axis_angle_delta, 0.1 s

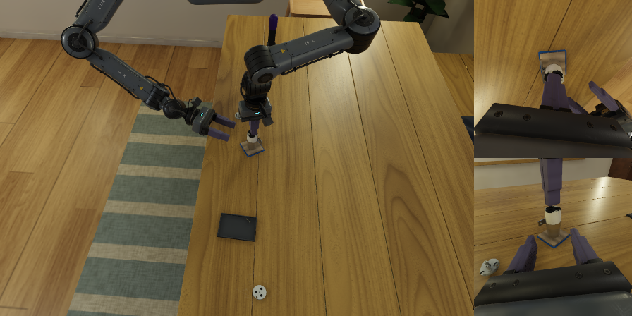R 386 -7 60, 36 91 -20, 93 -34 14, 60. L 420 76 101, 0 0 -100, 16 -99 0, 0. Base. Camera 1116 -11 918, -58 3 -81, 5 100 0

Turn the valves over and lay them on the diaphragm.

right position: 0.0 0.0 0.0; rotation: -0.96 -0.25 -0.12 0.1
left position: 0.0 0.0 1.4
base: 0.0 0.0 0.0
